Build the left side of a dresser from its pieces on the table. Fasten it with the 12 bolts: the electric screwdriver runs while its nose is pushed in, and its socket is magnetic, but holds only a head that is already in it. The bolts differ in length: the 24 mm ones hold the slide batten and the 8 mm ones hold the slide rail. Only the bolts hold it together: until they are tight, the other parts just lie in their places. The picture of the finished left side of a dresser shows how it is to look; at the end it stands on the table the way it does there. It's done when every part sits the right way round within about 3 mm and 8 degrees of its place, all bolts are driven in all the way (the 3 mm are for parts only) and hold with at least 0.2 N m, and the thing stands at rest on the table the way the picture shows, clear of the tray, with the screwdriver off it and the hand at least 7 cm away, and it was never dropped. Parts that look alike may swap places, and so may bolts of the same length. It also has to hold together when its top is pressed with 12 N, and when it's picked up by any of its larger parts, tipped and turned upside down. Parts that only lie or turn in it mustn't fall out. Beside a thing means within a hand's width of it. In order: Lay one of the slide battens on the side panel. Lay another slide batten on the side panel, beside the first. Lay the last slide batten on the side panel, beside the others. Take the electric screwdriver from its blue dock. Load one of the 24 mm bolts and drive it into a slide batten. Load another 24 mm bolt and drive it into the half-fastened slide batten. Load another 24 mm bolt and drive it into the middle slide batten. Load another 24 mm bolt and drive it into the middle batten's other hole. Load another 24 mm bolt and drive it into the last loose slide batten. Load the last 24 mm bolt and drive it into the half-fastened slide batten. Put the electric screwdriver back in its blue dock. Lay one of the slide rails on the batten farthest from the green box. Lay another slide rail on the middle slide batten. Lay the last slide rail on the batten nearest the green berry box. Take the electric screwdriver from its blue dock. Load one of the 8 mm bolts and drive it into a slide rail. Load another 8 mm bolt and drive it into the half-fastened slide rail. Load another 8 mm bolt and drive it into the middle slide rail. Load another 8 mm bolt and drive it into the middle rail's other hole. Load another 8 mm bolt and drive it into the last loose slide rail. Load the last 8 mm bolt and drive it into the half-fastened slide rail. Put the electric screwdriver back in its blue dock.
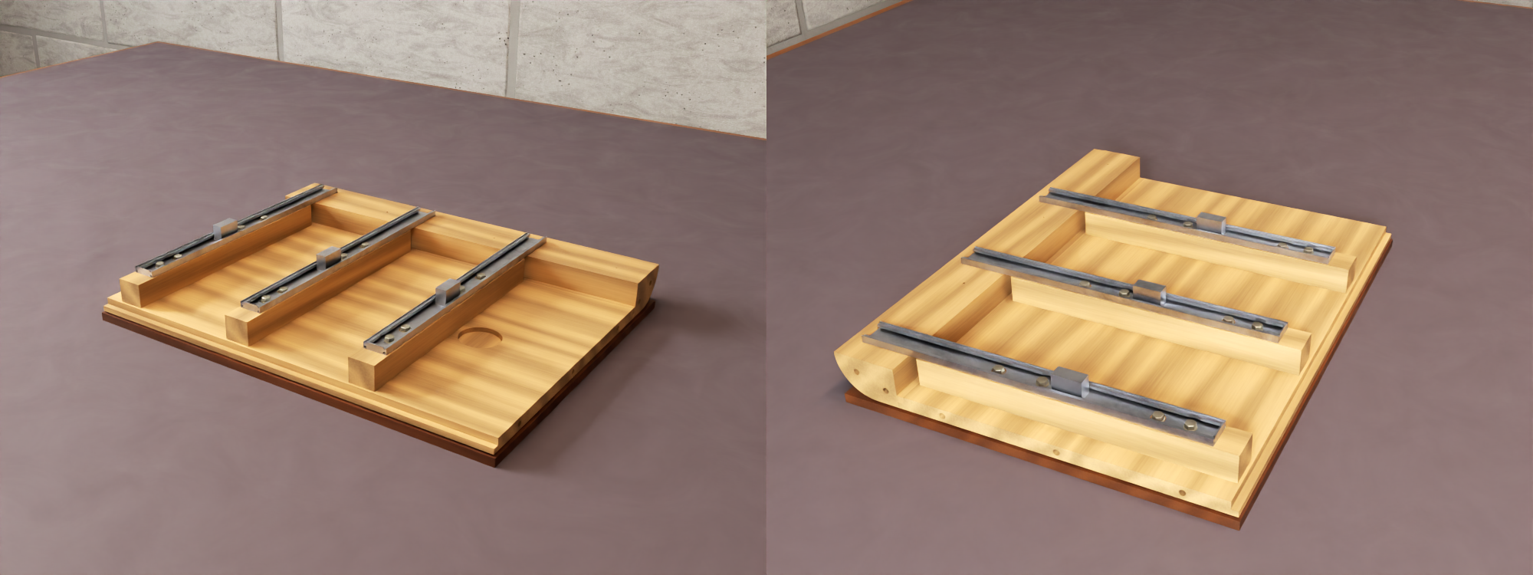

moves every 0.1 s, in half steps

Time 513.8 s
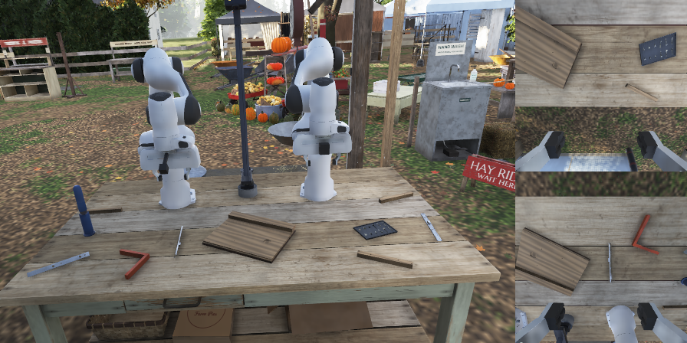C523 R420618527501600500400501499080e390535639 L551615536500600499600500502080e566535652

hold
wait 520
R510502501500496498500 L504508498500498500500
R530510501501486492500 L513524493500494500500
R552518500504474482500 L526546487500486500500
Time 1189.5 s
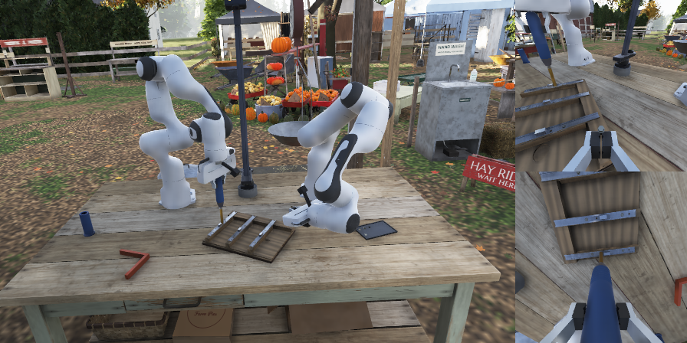C523 R453647572500600500443500418032e390536653 L526670557436519574576500565002e603573588

hold
hold
hold
hold
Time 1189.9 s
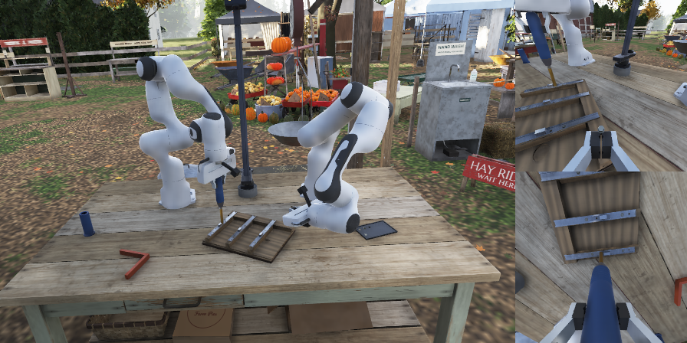C523 R453647572500600500443500418032e390536653 L526670557436519574576500565002e603573588

hold
hold
hold
hold
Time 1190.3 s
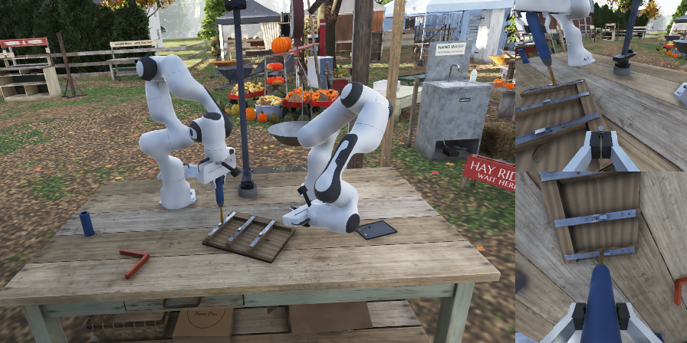C523 R453647572500600500443500418032e390536653 L526670557436519574576500565002e603573588

hold
hold
hold
hold
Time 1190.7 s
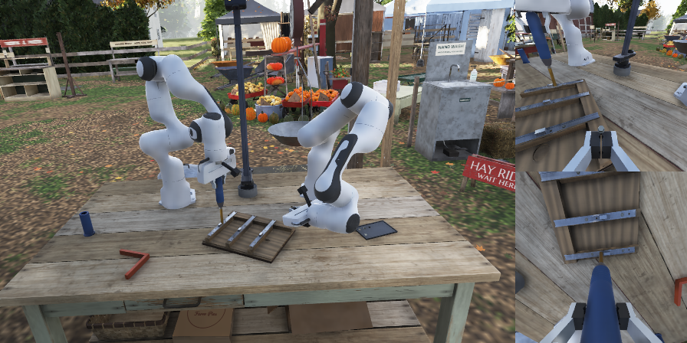C523 R453647572500600500443500418032e390536653 L526670557436519574576500565002e603573588

R498502502
R500492502
R500482502
R500472500
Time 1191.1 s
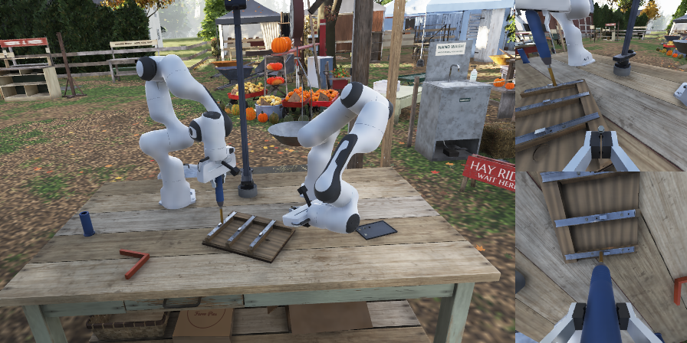C523 R453646572500600500443500418032e390536655 L526670557436519574576500565002e603573588

R508454497
R527436493
R550428488
R574436484
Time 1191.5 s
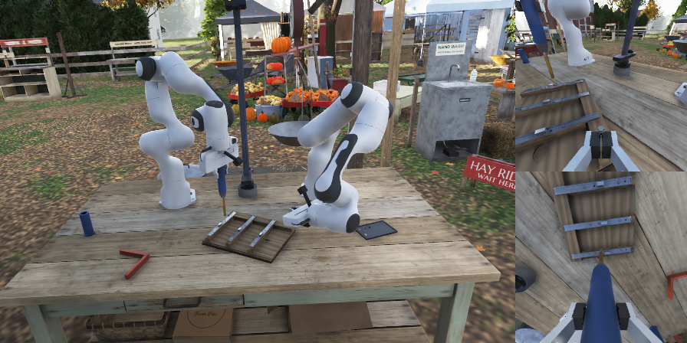C523 R458633571500600500443500418032e389536657 L526670557436519574576500565002e603573588

R591450482
R599458479
R599464479
R601468477
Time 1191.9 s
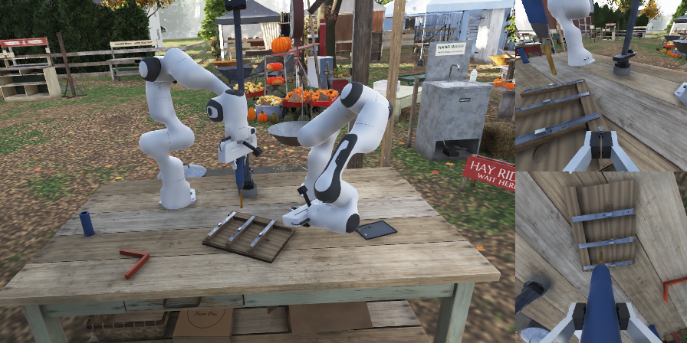C523 R478624567499600500443500418032e396536646 L526670557436519574576500565002e603573588

R603468477
R603468477
R601468477
R601470477
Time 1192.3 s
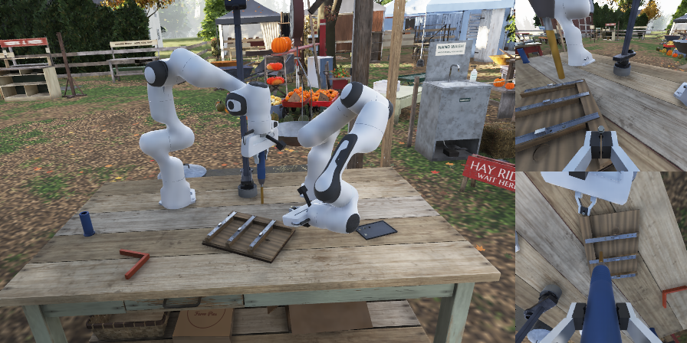C523 R500618562499600500443499418032e405538630 L526670557436519574576500565002e603573588

R601472479
R601478479
R587490480500500498500
R564510485
